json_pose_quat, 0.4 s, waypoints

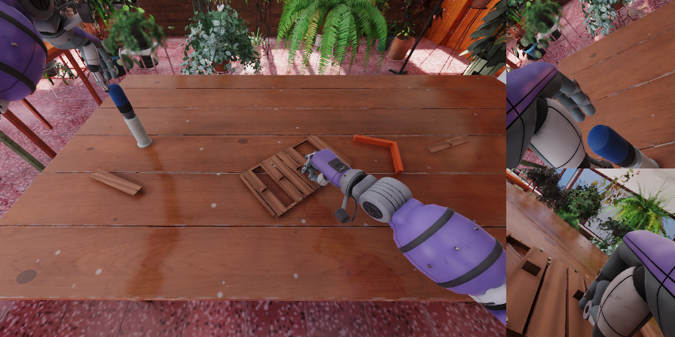R 552 -152 27, 47 27 -84, 73 42 54, 0, tips 21 44 81, 18 47 124, 6 44 75, -10 40 66. L 696 381 226, 1 -1 -100, -97 -26 0, 57, tips 15 -11 124, 21 -83 126, 4 -83 125, -12 -83 121. Base. Head 0 50. Camera 182 0 478, 64 0 -77, 0 -100 0
{"right": {"position": [0.552, -0.152, 0.027], "rotation": [0.143, 0.480, 0.830, 0.245], "gripper": 0.000, "thumb": [0.021, 0.044, 0.081], "index": [0.018, 0.047, 0.124], "middle": [0.006, 0.044, 0.075], "ring": [-0.010, 0.040, 0.066]}, "left": {"position": [0.696, 0.381, 0.226], "rotation": [0.003, 0.793, -0.610, 0.007], "gripper": 0.057, "thumb": [0.015, -0.011, 0.124], "index": [0.021, -0.083, 0.126], "middle": [0.004, -0.083, 0.125], "ring": [-0.012, -0.083, 0.121]}, "base": [0.000, 0.000, 0.000], "head": [0.003, 0.873]}

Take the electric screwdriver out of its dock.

{"right": {"position": [0.552, -0.152, 0.026], "thumb": [0.021, 0.045, 0.081], "index": [0.017, 0.048, 0.125]}, "left": {"position": [0.700, 0.383, 0.173], "rotation": [0.018, 0.793, -0.609, 0.002], "gripper": 0.046, "thumb": [0.015, -0.021, 0.124], "index": [0.021, -0.078, 0.126], "middle": [0.004, -0.081, 0.125], "ring": [-0.012, -0.081, 0.121]}}
